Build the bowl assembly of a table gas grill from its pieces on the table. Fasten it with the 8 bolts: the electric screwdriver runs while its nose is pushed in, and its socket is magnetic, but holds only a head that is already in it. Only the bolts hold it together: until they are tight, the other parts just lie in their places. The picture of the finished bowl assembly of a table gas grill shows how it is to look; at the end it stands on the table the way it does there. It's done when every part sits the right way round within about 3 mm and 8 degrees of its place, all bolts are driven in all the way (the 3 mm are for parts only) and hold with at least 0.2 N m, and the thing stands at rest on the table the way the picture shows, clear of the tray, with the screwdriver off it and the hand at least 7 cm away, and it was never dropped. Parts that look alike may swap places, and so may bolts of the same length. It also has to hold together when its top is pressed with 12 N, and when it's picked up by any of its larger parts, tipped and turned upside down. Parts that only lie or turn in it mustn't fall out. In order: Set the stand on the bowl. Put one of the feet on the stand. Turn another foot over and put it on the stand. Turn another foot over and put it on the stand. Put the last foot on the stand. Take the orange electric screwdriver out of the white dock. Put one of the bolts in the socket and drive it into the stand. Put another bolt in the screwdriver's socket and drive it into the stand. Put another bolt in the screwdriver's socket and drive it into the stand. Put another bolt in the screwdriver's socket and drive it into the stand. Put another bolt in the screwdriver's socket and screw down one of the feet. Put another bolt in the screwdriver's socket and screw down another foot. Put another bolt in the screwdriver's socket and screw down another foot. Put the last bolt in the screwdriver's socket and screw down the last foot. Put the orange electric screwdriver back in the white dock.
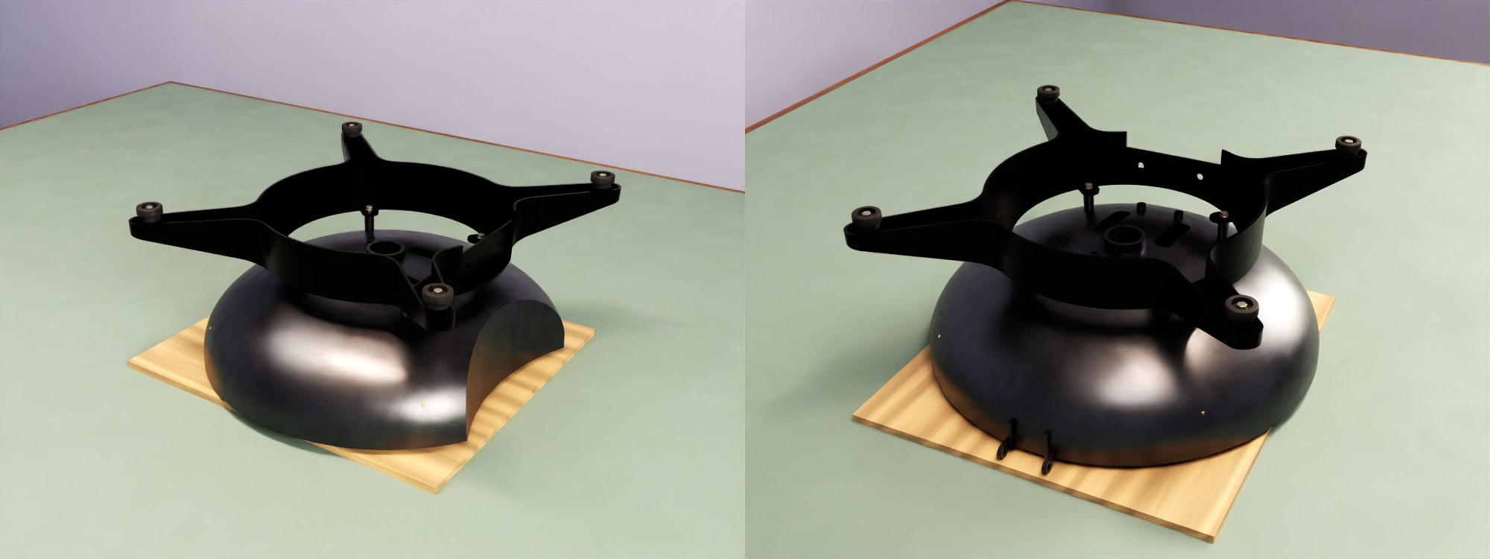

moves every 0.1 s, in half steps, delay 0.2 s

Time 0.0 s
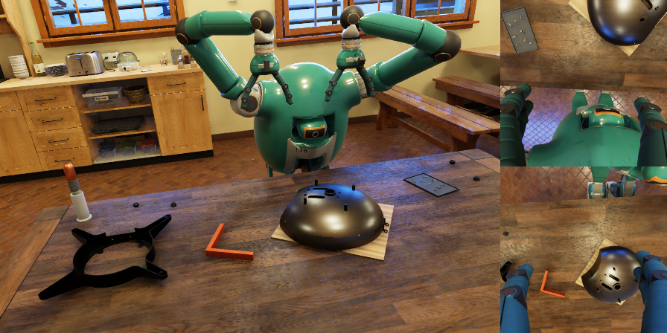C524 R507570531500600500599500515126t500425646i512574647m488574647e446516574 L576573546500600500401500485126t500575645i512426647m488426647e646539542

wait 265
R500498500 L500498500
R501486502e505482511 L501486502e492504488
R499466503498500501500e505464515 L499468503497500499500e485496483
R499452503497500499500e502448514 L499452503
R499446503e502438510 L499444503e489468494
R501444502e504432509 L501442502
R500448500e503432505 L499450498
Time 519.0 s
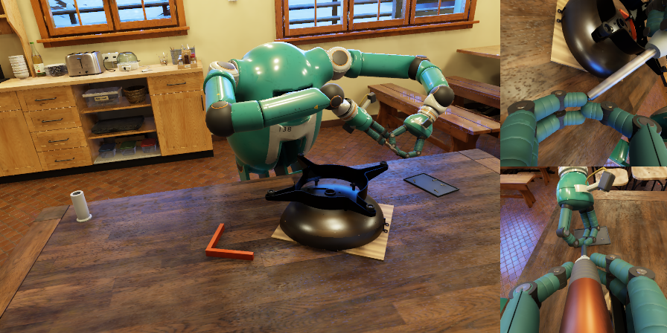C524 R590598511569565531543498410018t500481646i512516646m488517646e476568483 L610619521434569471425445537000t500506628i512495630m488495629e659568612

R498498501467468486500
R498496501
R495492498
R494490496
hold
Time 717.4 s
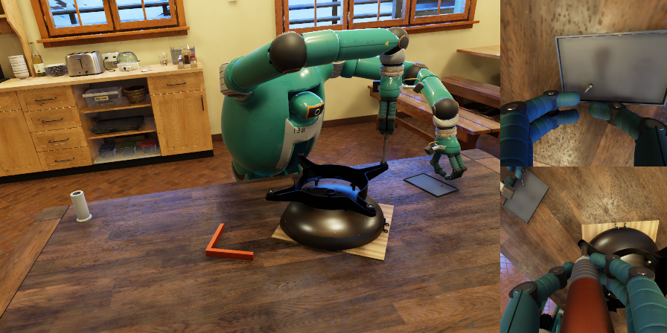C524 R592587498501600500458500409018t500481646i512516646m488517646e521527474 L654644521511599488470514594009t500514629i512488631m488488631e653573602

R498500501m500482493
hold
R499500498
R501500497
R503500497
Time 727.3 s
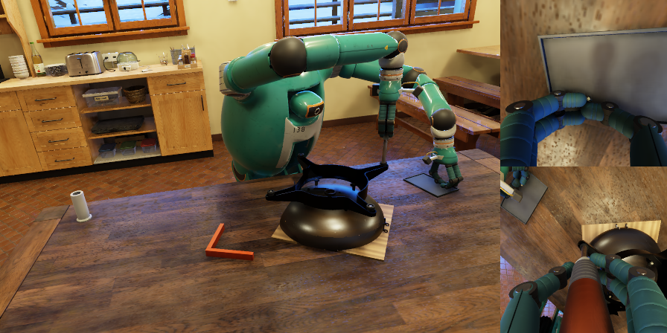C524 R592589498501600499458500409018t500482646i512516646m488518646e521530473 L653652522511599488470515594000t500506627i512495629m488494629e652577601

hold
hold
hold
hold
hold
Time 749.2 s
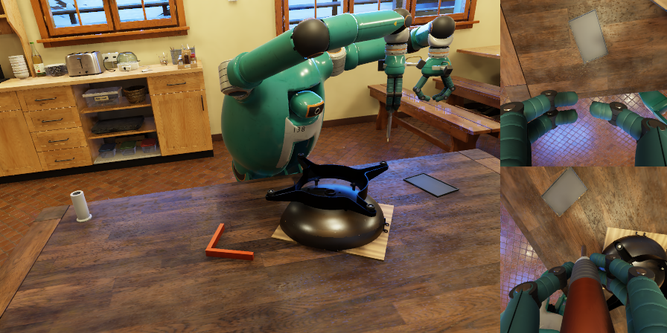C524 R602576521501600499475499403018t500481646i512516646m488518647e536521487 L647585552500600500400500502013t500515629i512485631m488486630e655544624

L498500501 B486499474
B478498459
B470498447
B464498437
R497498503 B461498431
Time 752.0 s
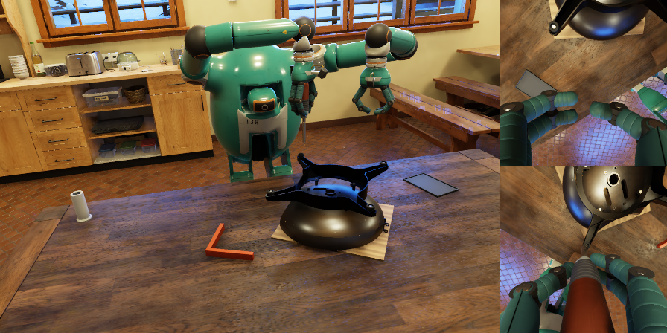C524 R536577525500600498430499428018t500481646i512516646m488518647e461521528 L591586529500600501414499551013t500515629i512485631m488486630e633544588

R487514501
R494508501
hold
hold
hold
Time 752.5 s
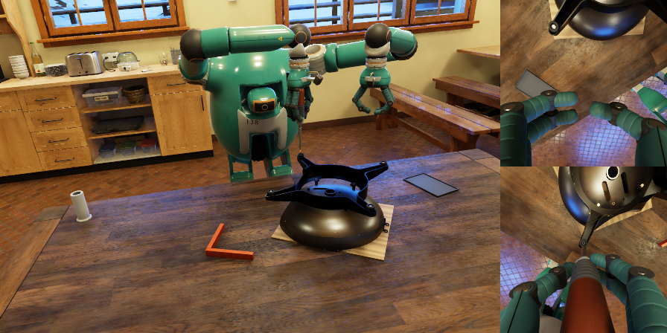C524 R533582525500600498430499428018t500481646i512516646m488518647e458523527 L591586529500600501414499551013t500515629i512485631m488486630e633544588

hold
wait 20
R500502500
R503506501
R503508501
R502508499
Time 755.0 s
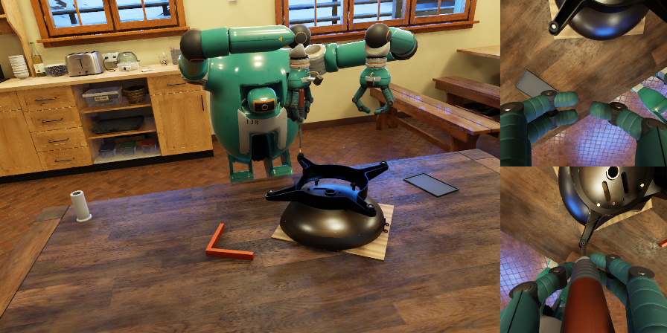C524 R533582525500600499430499428018t500481646i512516646m488518647e458523527 L591586529500600501414499551013t500515629i512485631m488486630e633544588

R502508499
R502506499
R502504499
R500504500
R498504501
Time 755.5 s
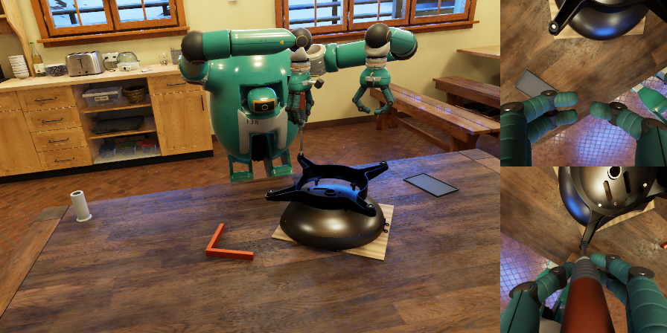C524 R534584525500600498430499428018t500481646i512516646m488518647e459525526 L591586529500600501414499551013t500515629i512485631m488486630e633544588

R498504501
R500504500
R500504500
R500498500
hold
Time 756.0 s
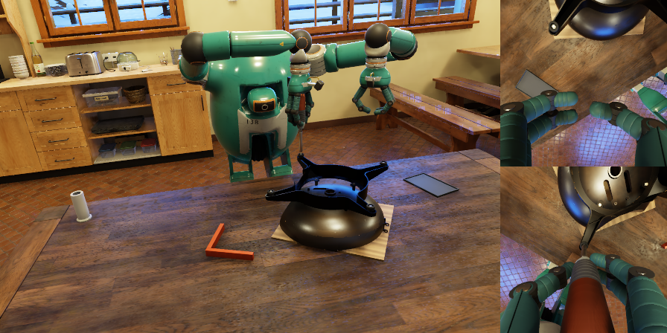C524 R533585525500600498430499428018t500481646i512516646m488518647e459525526 L591585529500600501414500551013t500515629i512485631m488486630e633544588

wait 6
R500500500
hold
R502500499
R502500499
hold
R500500500t500516494
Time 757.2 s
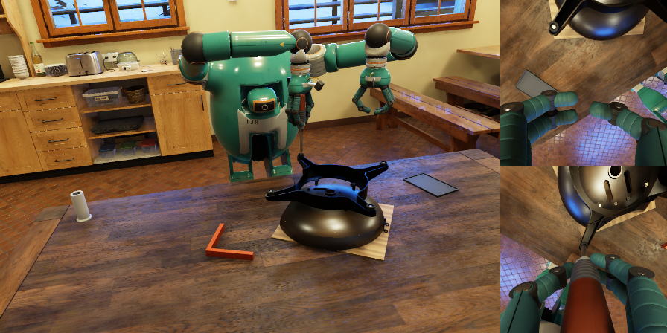C524 R534586525500600498430499428018t500481646i512516646m488518647e459525526 L591586529500600501414499551013t500515629i512485631m488486630e633544588

hold
R498502501
R499502503
R501502502
R501502502
R500504500i500490496
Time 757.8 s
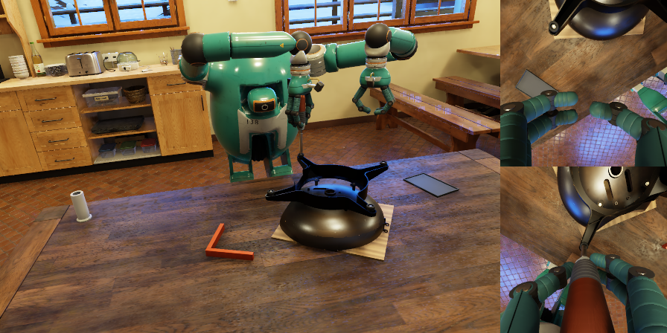C524 R533586525500600499430499428018t500481646i512516646m488518647e459526526 L591586529500600501414499551013t500515629i512485631m488486630e633544588

R500504500
R500498500
hold
hold
hold
hold
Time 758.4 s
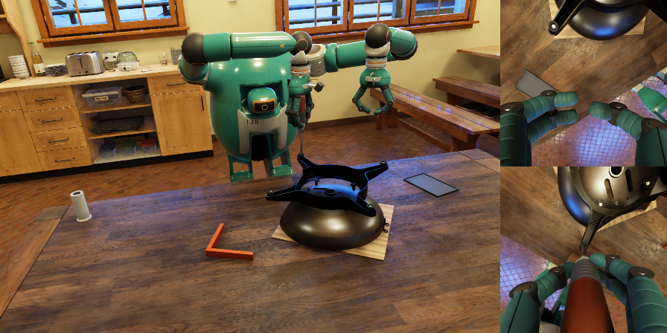C524 R534587525500600499430499428018t500481646i512516646m488518647e459526526 L591586529500600501414499551013t500515629i512485631m488486630e633544588

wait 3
R499500498
R498502496
R500502496
Rm500485494
R503500501
R502502504
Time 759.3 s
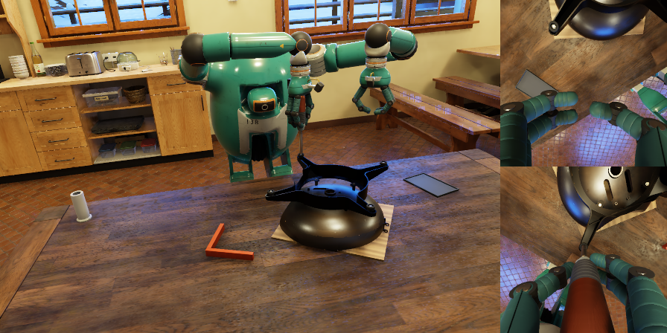C524 R533587525500600499430499428018t500481646i512516646m488518647e459526526 L591586529500600501414500551013t500515629i512485631m488486630e633544588

R500502504
Rm500484494
R499500503t500515494
R498500501
R497502499
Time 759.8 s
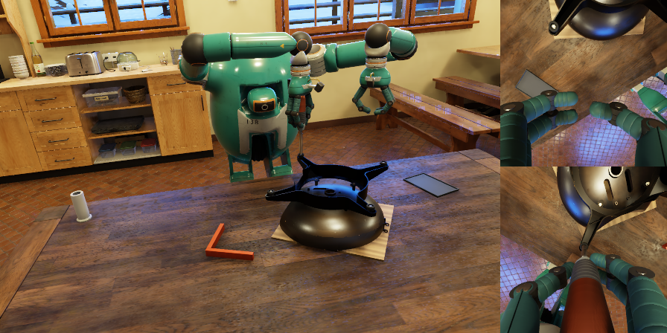C524 R534587525500600498430499428018t500481646i512516646m488518647e459526526 L591586529500600501414499551013t500515629i512485631m488486630e633544588

hold
R499502498
R501502497t500516494
hold
hold
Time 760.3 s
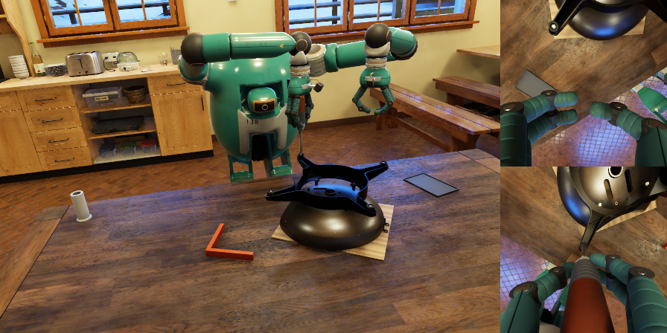C524 R533587525500600498430499428018t500481646i512516646m488518646e458526526 L591586529500600501414499551013t500515629i512485631m488486630e633544588

hold
hold
hold
Rt500515494
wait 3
Rt500516494
R500506500
R500510500
R497510499
R497508499
hold
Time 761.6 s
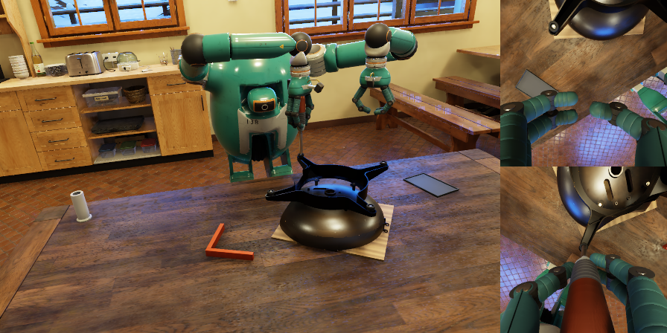C524 R533587525500600499430499428018t500481646i512516646m488518646e459527525 L591586529500600501414500551013t500515629i512485631m488486630e633544588

hold
R500506500
R500502500
R500498500
R500496500
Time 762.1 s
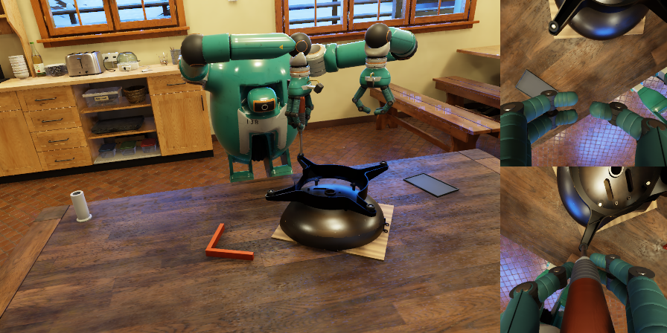C524 R533587525500600499430499428018t500481646i512516646m488518646e458527525 L591586529500600501414499551013t500515629i512485631m488486630e633544588

hold
hold
hold
hold
hold
R500502500
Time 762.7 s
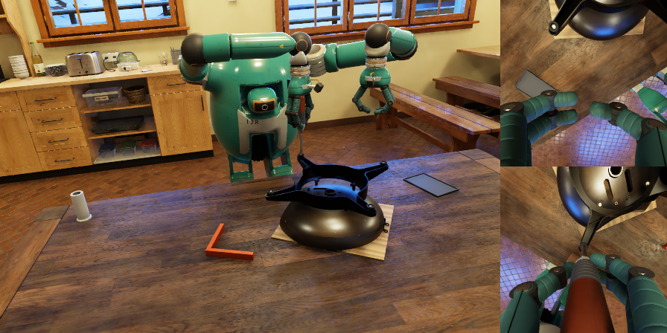C524 R533587525500600498430499428018t500481646i512516646m488518646e458526525 L591585529500600501414500551013t500515629i512485631m488486630e633544588

R499508498
hold
hold
R500506500
hold
Re500512496
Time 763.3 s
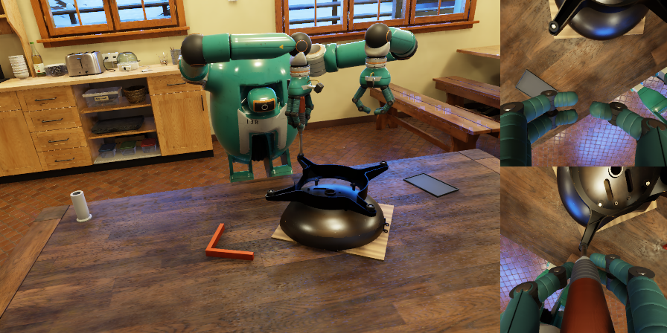C524 R533587525500600499430499428018t500481646i512516646m488518646e458527525 L591586529500600501414500551013t500515629i512485631m488486630e633544588

R500508500
R497510499
R498508501
hold
Rm500485494
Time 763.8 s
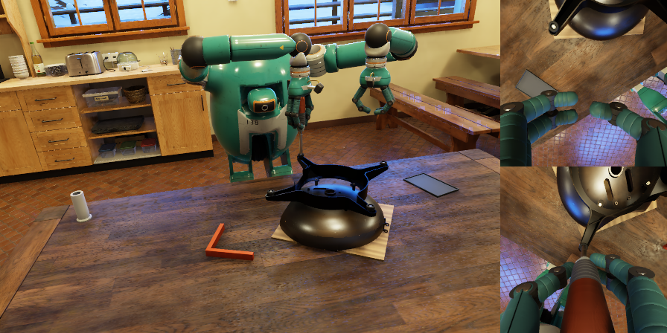C524 R533588525500600498430499428018t500481646i512516646m488518646e458528525 L590585529500600500414500551013t500515629i512485631m488486630e633544588

R499510498
hold
hold
Rt500516493
R500510500
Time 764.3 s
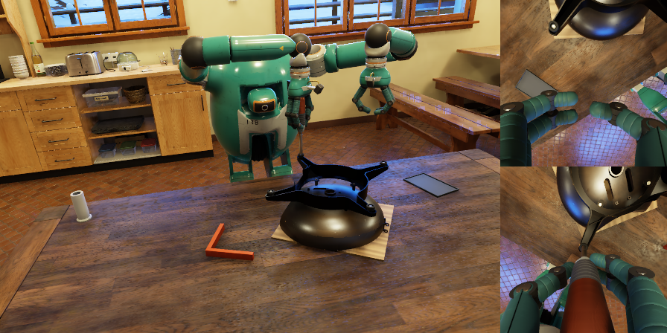C524 R533588525500600498430499428018t500481646i512516646m488518646e458528525 L591586529500600501414500551013t500515629i512485631m488486630e633544588

hold
Rt500517493i500489496m500484494
R497510499t500519492i500488495m500482493
Ri500487495
hold
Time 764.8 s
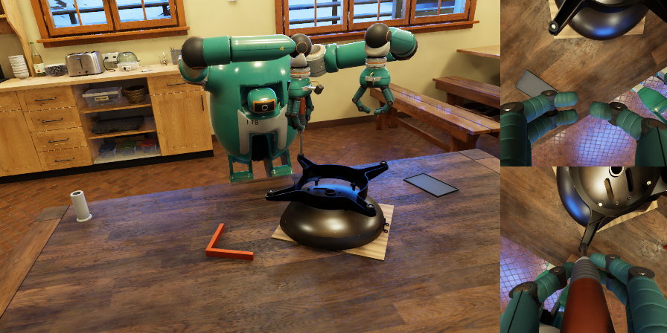C524 R533588525500600498430499428018t500481646i512516646m488518646e458528525 L590586529500600501414500551013t500515629i512485631m488486630e633544588

R500510500i500488495
hold
hold
hold
R500510500
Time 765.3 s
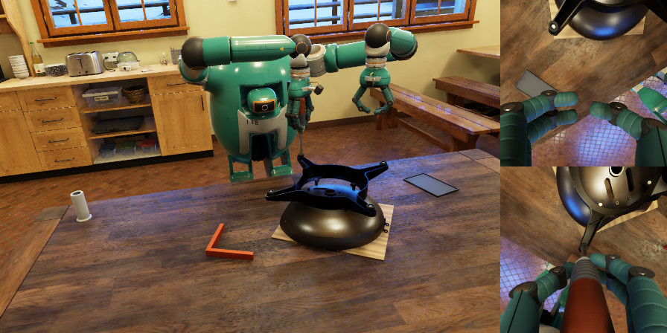C524 R533589525500600498430499428018t500481646i512516646m488518646e458529525 L590586529500600501414500551013t500515629i512485631m488486630e633544588

hold
hold
R499510498
hold
hold
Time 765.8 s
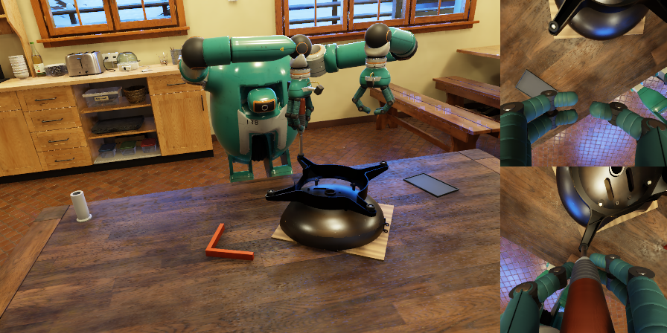C524 R533589525500600498430499428018t500481646i512516646m488518646e459529525 L590586529500600501414500551013t500515629i512485631m488486630e633544588

R498510501
hold
R499510498
R499510498
hold
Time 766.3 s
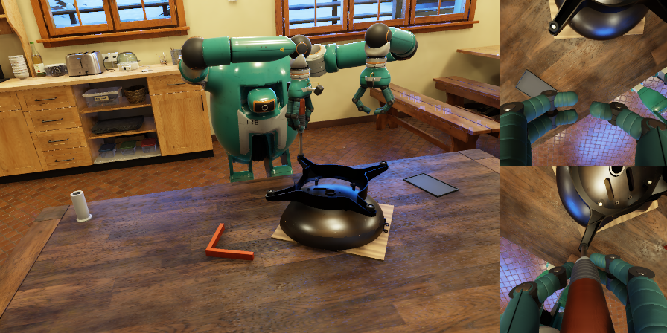C524 R533589525500600498430499428018t500481646i512516646m488518646e458529525 L591586529500600501414500551013t500515629i512485631m488486630e633544588

hold
R500510500
hold
hold
R499510498
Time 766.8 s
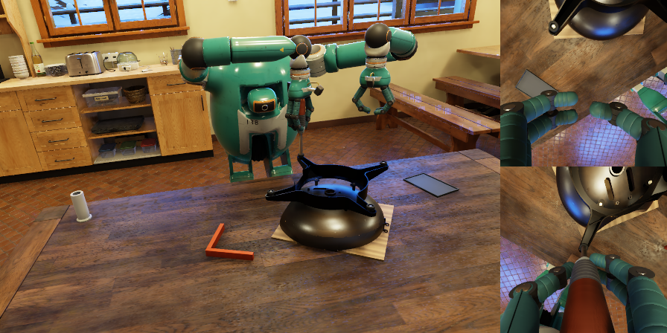C524 R533589525500600498430499428018t500481646i512515646m488518646e458529525 L590586529500600501414500551013t500515629i512485631m488486630e633544588

hold
Rt500520491i500487495
hold
R500512500
hold
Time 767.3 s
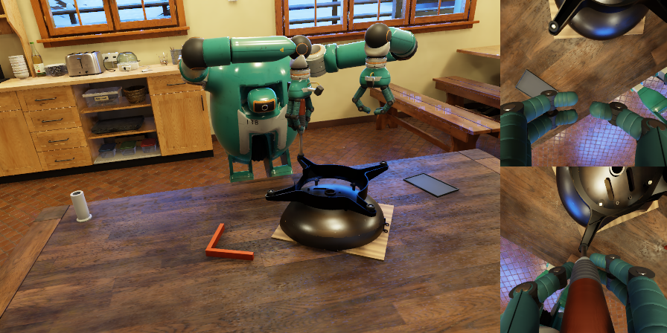C524 R533589525500600498430499428018t500481646i512516646m488518646e458529525 L590585529500600500414500551013t500515629i512485631m488486630e633544588

R497510499m500481493
hold
hold
hold
hold
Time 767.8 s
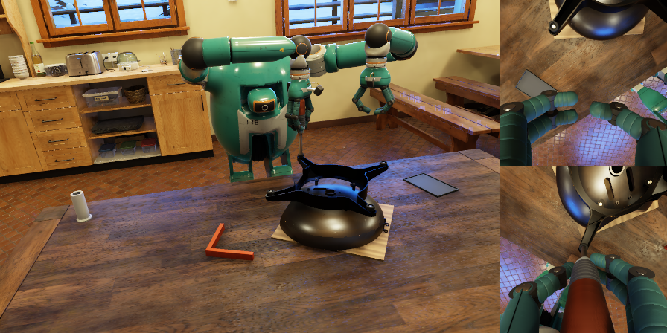C524 R533589525500600498430499428018t500481646i512516646m488517646e458529525 L591586529500600501414499551013t500515629i512485631m488486630e633544588

hold
hold
hold
hold
Re519668478
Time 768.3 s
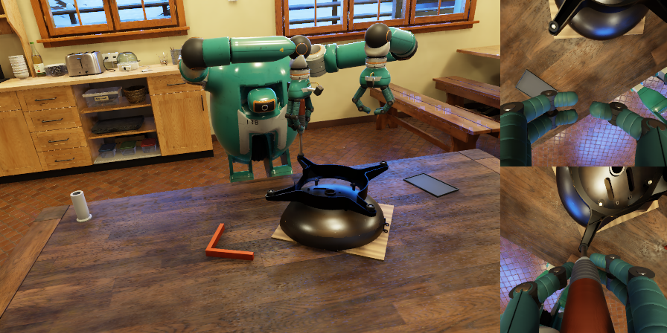C524 R533589525501600498430499428018t500481646i512516646m488517646e458529525 L590586529500600501414500551013t500515629i512485631m488486630e633544588

hold
R497514495
hold
Rt500521491m500484494
hold
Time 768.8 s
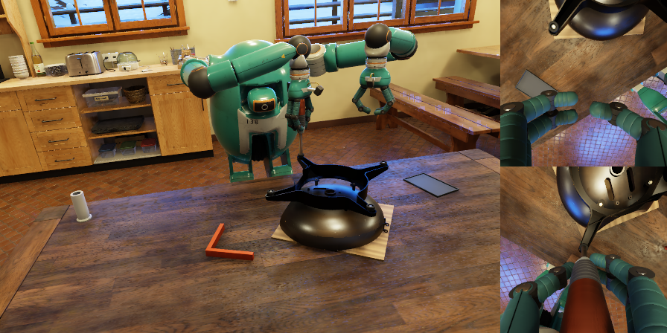C524 R533589525501600498430499428018t500482646i512516646m488518646e461549522 L590586529500600501414499551013t500515629i512485631m488486630e633544588

hold
Rt500520491
hold
hold
hold
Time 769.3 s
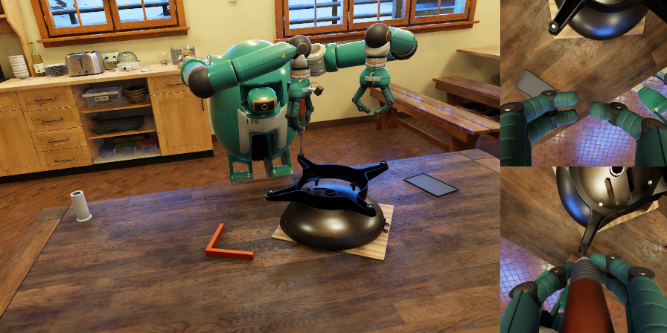C524 R533589525500600498430499428018t500482646i512516646m488518646e461549522 L590586529500600501414500551013t500515629i512485631m488486630e633544588

hold
hold
hold
hold
hold
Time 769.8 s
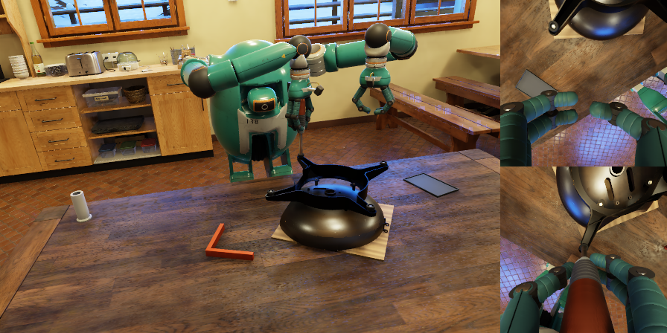C524 R533589525500600498430499428018t500482646i512516646m488518646e461549522 L590586529500600501414500551013t500515629i512485631m488486630e633544588

hold
hold
hold
hold
hold
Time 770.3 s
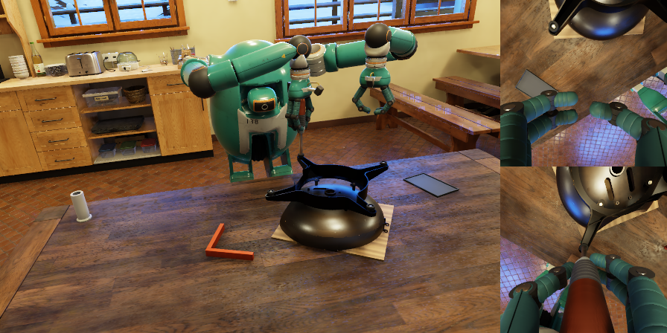C524 R533589525500600498430499428018t500482646i512516646m488518646e461549522 L590585529500600500414500551013t500515629i512485631m488486630e633544588

hold
hold
hold
hold
hold
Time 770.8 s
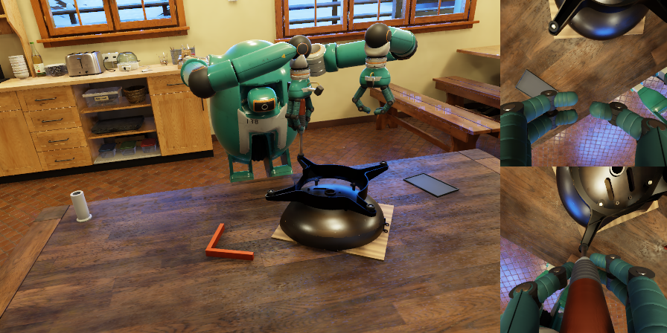C524 R533589525500600498430499428018t500482646i512516646m488518646e461549522 L590585529500600500414500551013t500515629i512485631m488486630e633544588

hold
hold
hold
hold
hold
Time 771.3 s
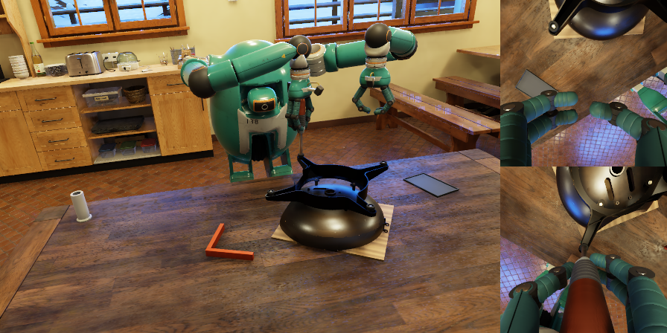C524 R533589525500600498430499428018t500482646i512516646m488518646e461549522 L590585529500600500414500551013t500515629i512485631m488486630e633544588

hold
hold
hold
hold
hold
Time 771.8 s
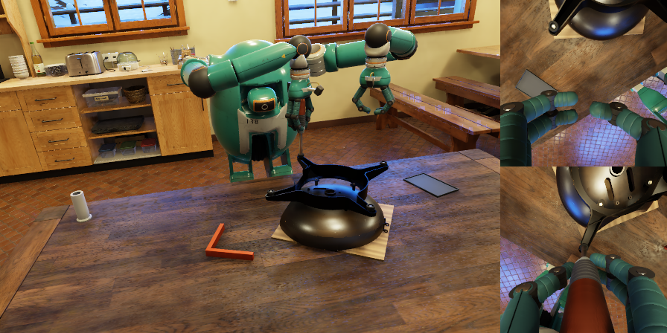C524 R533589525500600498430499428018t500482646i512516646m488518646e461549522 L590585529500600500414500551013t500515629i512485631m488486630e633544588

hold
hold
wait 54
R497504499
R497488499e496474500
R488470499500502500500e485450500
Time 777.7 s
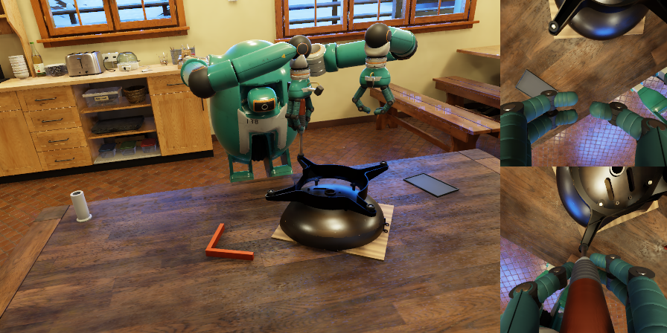C524 R533589525500600498430499428018t500482646i512516646m488518646e461549522 L590585529500600500414500551013t500515629i512485631m488486630e633544588

R467456495500508500500e462434500
R444452493500514500500e439428502
R421474490500520500500e419452500
R409492489502524499500
R405502489503526501500
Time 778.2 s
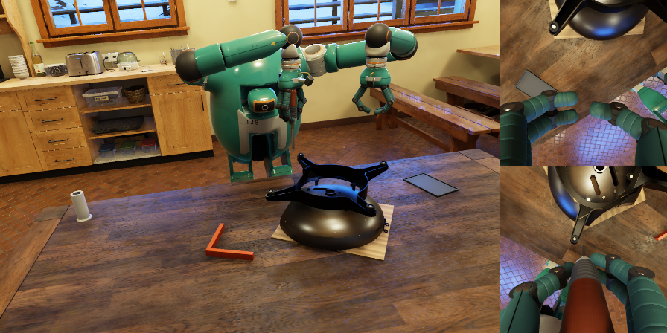C524 R525581524500600498425499434018t500482646i512516646m488518646e453537522 L591585529500600500414499551013t500515629i512486631m488486630e633544588

R405502491501526502500
R406502493501524502500
R404504492500524500500
R404506492500524500500
R404506492503526501500
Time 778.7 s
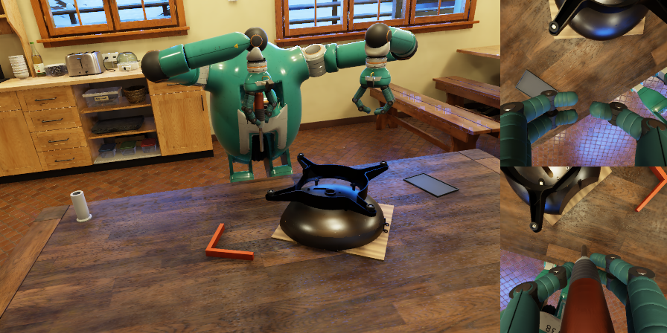C524 R499581521500600498412499453018t500482646i512516646m488518646e428535523 L591585529500600500414499551013t500515629i512485631m488486630e633544588

R405504491503526501500e413496540
R405502491501524502500
R405504491501524502500
R405506491500524500500
R406502488500524500500
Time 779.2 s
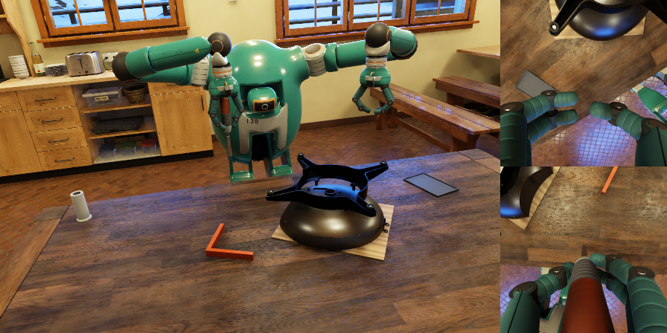C524 R473582519500600499403499475018t500482646i512516646m488518646e403535533 L591585529500600500414500551013t500515629i512485631m488486630e633543588

R406500488501526502500
R407502490501526502500
R405504491500524500500
R402504492500524500500
R402502492500526500500
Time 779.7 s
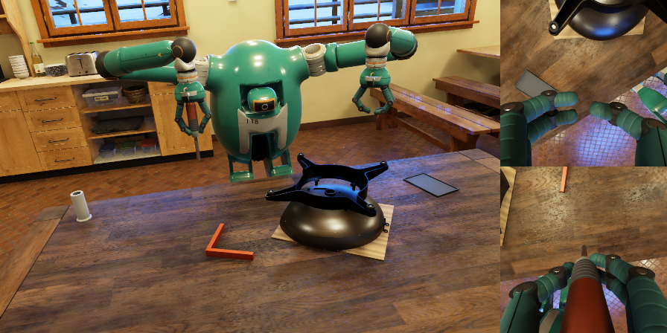C524 R447584516500600499400500498018t500482646i512516646m488518646e384535549 L591586529500600500414499551013t500515629i512485631m488486630e633543588

R403502490501526502500
R403502490501524502500
R404504492501524502500
R403504494498526501500
R404504493498526501500
